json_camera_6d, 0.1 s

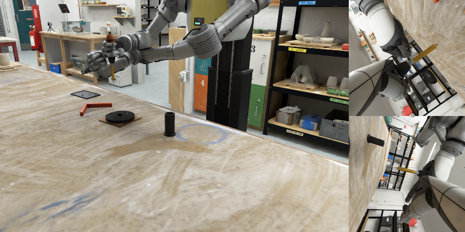R -354 -182 1147, -36 51 -78, 82 -22 -53, 0, tips 18 39 122, 19 63 124, 7 47 80, -11 43 71. L -249 -234 1078, -1 42 -91, 100 -4 -3, 0, tips 22 -64 115, 22 -41 73, 6 -40 72, -10 -37 66. Base. Camera 457, 1 -94 -35
{"right": {"position": [-0.354, -0.182, 1.147], "rotation": [0.442, 0.831, 0.337, 0.821, -0.223, -0.526], "gripper": 0.000, "thumb": [0.018, 0.039, 0.122], "index": [0.019, 0.063, 0.124], "middle": [0.007, 0.047, 0.080], "ring": [-0.011, 0.043, 0.071]}, "left": {"position": [-0.249, -0.234, 1.078], "rotation": [0.043, 0.908, 0.417, 0.999, -0.035, -0.026], "gripper": 0.000, "thumb": [0.022, -0.064, 0.115], "index": [0.022, -0.041, 0.073], "middle": [0.006, -0.040, 0.072], "ring": [-0.010, -0.037, 0.066]}, "base": [0.000, 0.000, 0.000]}

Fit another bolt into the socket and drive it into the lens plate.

{"right": {"position": [-0.374, -0.184, 1.145], "rotation": [0.525, 0.812, 0.256, 0.713, -0.255, -0.653], "gripper": 0.000, "thumb": [0.018, 0.039, 0.122], "index": [0.019, 0.063, 0.124], "middle": [0.007, 0.047, 0.080], "ring": [-0.011, 0.043, 0.071]}, "left": {"position": [-0.249, -0.234, 1.079], "rotation": [0.042, 0.906, 0.421, 0.999, -0.035, -0.026], "gripper": 0.000, "thumb": [0.024, -0.071, 0.111], "index": [0.023, -0.049, 0.060], "middle": [0.005, -0.049, 0.063], "ring": [-0.011, -0.045, 0.058]}, "base": [0.000, 0.000, 0.000]}
